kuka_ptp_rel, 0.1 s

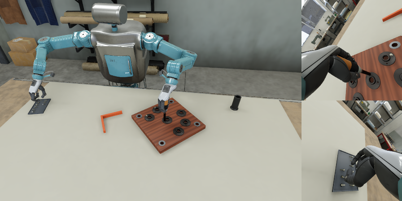R joints 72 81 -65 111 55 -58 51, 544 -430 806, 1 1 -100, 98 -21 1, 9, tips 18 30 107, 18 63 108, 7 44 74. L joints 78 65 -47 91 75 -70 -1, 614 403 893, 4 7 -100, -94 34 -1, 20, tips 15 -22 125, 24 -59 126, 7 -56 125. Torso joints 164. Base. Camera 1351 481 1550, -76 -16 -63, -18 98 -3

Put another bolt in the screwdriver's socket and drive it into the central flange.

R: GRIP(8.7)
L: GRIP(5.2)
